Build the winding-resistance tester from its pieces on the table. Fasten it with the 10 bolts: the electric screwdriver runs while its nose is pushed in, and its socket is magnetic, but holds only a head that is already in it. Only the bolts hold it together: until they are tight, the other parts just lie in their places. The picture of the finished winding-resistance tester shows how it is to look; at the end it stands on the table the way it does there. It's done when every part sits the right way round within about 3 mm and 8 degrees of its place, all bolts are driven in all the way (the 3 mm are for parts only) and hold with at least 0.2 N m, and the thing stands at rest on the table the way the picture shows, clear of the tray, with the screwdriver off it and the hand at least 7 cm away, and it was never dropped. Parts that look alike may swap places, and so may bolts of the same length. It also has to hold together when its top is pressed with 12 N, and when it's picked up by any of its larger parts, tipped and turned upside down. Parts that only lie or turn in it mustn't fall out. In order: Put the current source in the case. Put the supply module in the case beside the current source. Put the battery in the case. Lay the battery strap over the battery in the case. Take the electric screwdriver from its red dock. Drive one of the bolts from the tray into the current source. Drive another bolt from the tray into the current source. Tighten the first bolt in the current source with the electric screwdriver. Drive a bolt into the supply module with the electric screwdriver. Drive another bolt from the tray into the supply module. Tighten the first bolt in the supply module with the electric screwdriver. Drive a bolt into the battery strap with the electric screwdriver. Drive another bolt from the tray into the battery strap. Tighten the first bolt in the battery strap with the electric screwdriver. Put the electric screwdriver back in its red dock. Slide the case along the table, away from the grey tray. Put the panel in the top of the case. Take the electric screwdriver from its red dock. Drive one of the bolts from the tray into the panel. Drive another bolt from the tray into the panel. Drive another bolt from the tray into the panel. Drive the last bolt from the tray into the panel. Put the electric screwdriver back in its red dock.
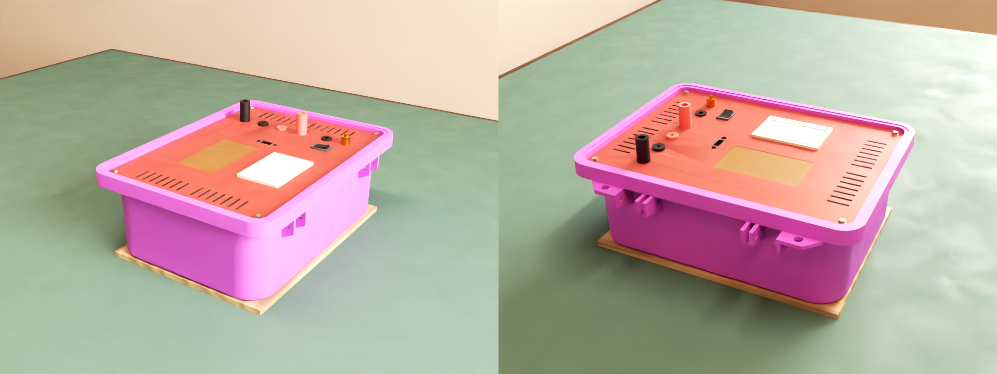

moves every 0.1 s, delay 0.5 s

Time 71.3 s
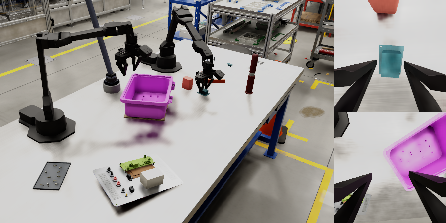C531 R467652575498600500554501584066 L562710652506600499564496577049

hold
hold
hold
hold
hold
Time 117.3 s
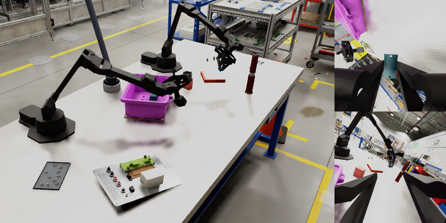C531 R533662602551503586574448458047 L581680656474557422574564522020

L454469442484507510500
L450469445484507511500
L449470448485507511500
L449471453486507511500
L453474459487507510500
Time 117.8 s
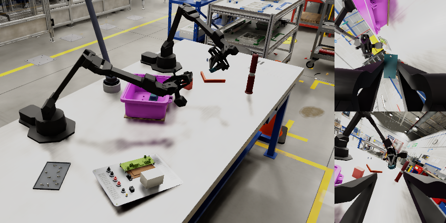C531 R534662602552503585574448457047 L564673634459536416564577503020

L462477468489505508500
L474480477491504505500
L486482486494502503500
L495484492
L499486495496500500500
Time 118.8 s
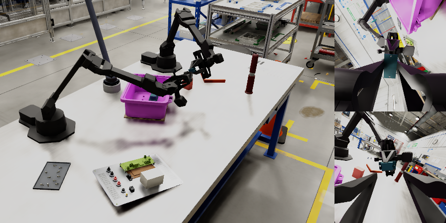C531 R534662602552503585574448457047 L535664609443507418542588478020

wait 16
R501484504501500496500 L500487498
R502484506 L500485500497500499500
R503483511502500495500
R503484516502500495500 L501485500
R504484522503500495500
R506483525503500496500
R507483525
R507484523
R507484519
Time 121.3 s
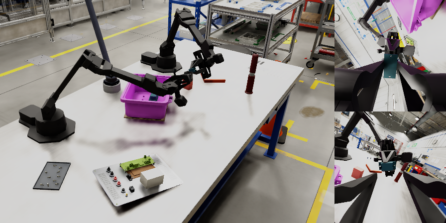C531 R535662602552502585573448456047 L535663609443506418542588478020

R506485514
R504484510
hold
R501484504
hold
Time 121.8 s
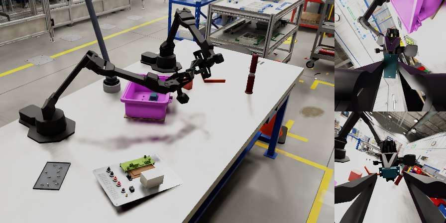C531 R537661610553500585572447456047 L535663609443506418542588478020

hold
hold
hold
hold
R499485503501500497460
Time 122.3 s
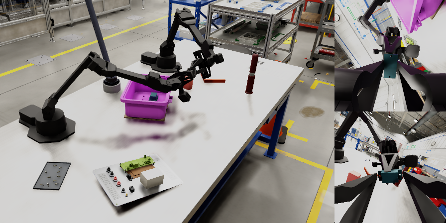C531 R539661613553500585572447455047 L535663609443506418542588478020

R499485503501500497460
R499485503501500497460
R499485503501500497466
L500485500
hold
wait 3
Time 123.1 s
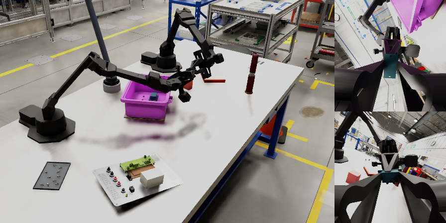C531 R539661613553500585572447455029 L535663609443506418542588478020

hold
hold
hold
hold
hold
L500485500497500499515
R499482502
R499479500502500496500
R499477500
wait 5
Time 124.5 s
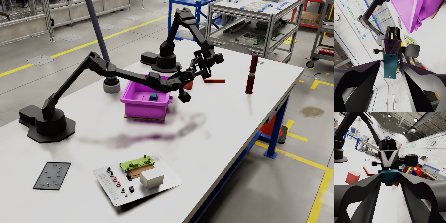C531 R539661613553500585572447455028 L535663609443506418542588478035

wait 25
L500485500
hold
hold
hold
hold
hold
hold
hold
hold
hold
hold
R499478499
R498475496502500495500 L502483504
R496472491 L505482509
R490473488500499494500 L510482517
R484477485496498494500 L515483525499499499500
R474482488490493493500 L516487533504500499500
R465490495484488493500 L513493540511502499519
R455500506476482492500 L507500544521503497500
R447507516470476491500 L501506547530503496500
R443509520465473489500 L496512548536502493500
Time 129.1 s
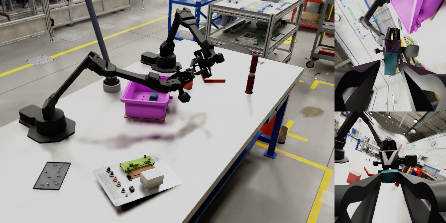C531 R538661612552500585572447456028 L536663611443506418541589478035

R443509523463471488500 L492517548540501490500
R445509522462471487500 L493520548541498487500
R449510519462471487500 L495520548541495484500
R454508516462472486500 L496520548540493480500
R456508514462472486500 L496519548539492477500
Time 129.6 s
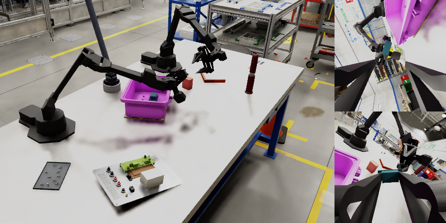C531 R524668612535524591576436487028 L541667626441528425541591502054

R458507513463472485500 L497519549537491474500
R460507513463472485500 L498518550534490471500
R461509513463472485500 L500516547529491470500
R462513512462473486500 L501512541524493470500
R465512512464474486500 L502506531517496474500
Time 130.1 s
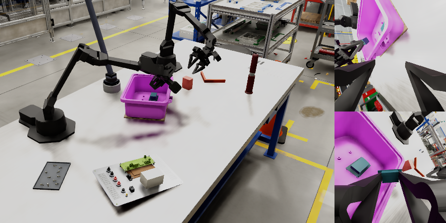C531 R504682620504567574563441550028 L540679645453575453552566554054

R470509511468477486500 L502501522511498479500
R479505509475481488500 L502497513505500485500
R487501506482487490500 L502494506501500491500
R495497504489492493500
hold
